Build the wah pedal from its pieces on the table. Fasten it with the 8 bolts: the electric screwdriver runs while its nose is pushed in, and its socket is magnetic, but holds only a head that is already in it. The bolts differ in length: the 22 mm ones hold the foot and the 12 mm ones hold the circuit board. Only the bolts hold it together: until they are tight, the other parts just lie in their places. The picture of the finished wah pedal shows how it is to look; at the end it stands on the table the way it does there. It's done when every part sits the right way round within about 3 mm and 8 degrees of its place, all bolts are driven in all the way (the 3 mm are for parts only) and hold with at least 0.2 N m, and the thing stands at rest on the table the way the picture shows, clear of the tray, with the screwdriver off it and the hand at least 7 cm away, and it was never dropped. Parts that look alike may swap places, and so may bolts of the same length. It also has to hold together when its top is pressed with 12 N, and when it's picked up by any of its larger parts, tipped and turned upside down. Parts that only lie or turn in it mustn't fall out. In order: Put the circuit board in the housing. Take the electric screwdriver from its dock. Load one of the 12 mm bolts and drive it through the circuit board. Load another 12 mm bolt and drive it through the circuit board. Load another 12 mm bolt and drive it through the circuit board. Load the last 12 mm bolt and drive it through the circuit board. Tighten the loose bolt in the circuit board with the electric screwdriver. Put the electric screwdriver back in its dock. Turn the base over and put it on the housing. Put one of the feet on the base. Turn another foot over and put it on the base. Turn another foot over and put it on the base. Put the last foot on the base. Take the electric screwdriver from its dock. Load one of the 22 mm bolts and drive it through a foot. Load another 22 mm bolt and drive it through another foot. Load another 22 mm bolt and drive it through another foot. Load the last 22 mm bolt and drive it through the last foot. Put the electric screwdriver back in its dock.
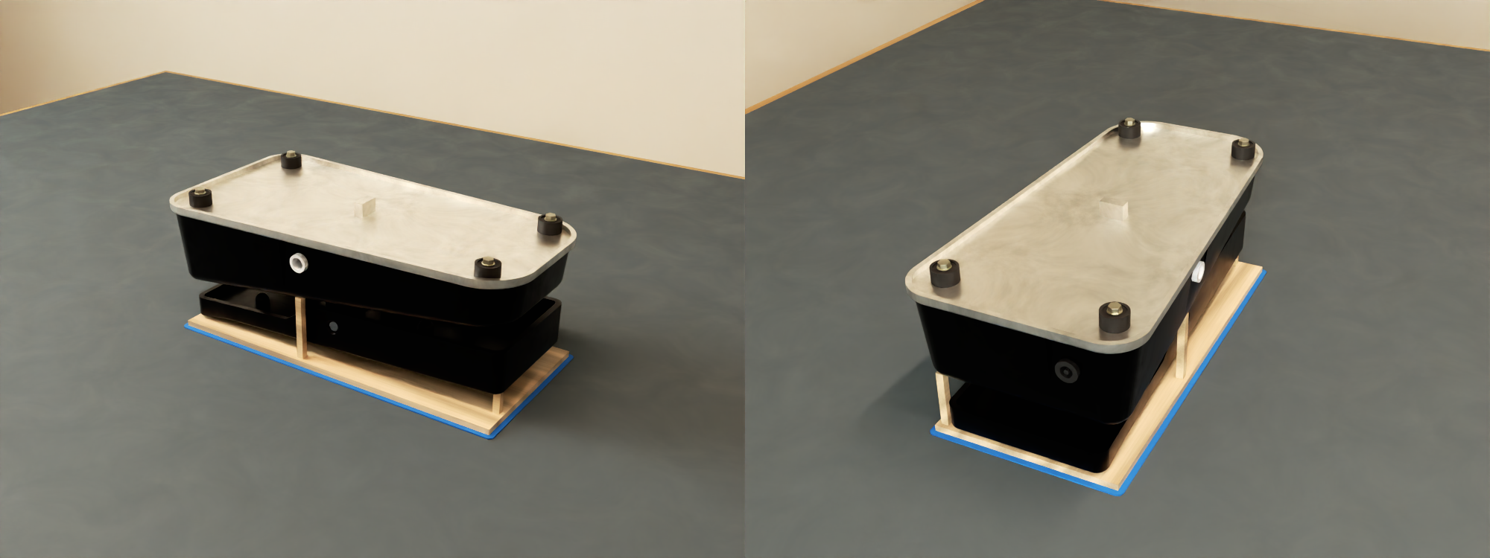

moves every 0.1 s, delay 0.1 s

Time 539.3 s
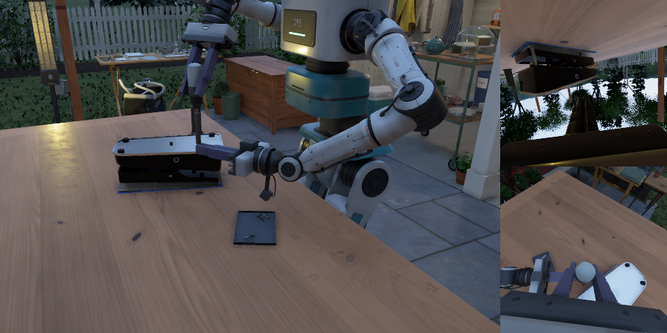C522 R464560504470586459419500558037e470502606 L466595508412500548452500412002e584553454

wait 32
L500499500500500500515
L500499500500500501509
hold
hold
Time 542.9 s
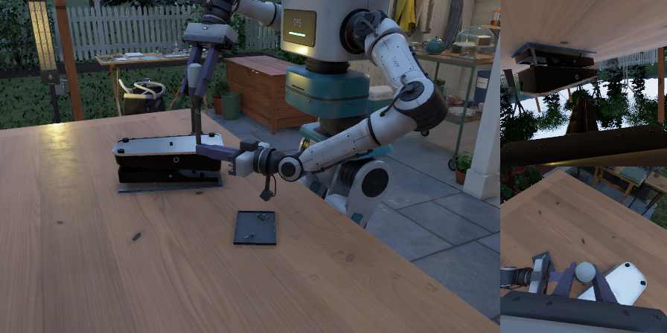C522 R464560504470586459419500558037e471502606 L466595508413500548452499413002e584553454

hold
hold
R500499500 L501500499
R500497499 L502500498
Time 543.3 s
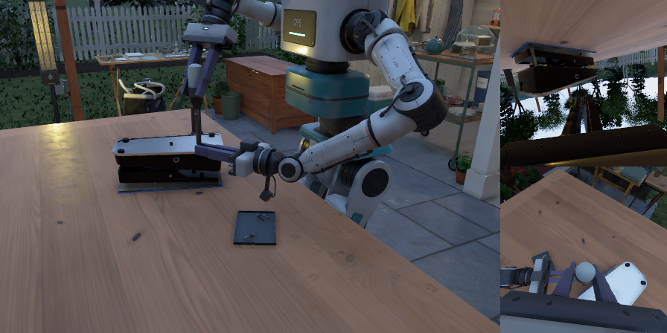C522 R464560504471586459419500558037e471503606 L466595508412499548452499412011e584553454

R499494500 L504500496
R499491501 L508502496501499499500
R499489506 L510502493503497499500
R500489512 L511501489505495498500
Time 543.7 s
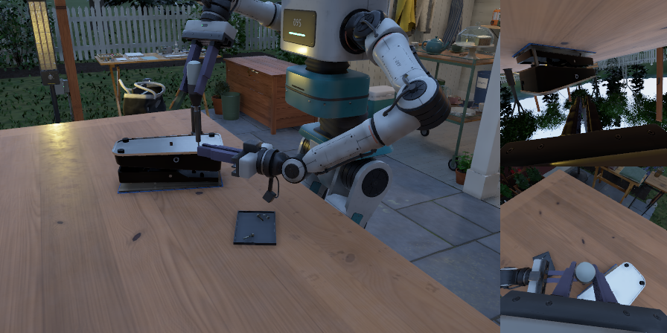C522 R464558504471586459419500558037e471502606 L468595506412499547453501412011e586552454

R501490520500501500500 L510501485509493497500
R502491529e493490525 L507500482513491497500
R502494538500501499500 L505499479516488496500
R502498546500501499500 L505499476519485495500
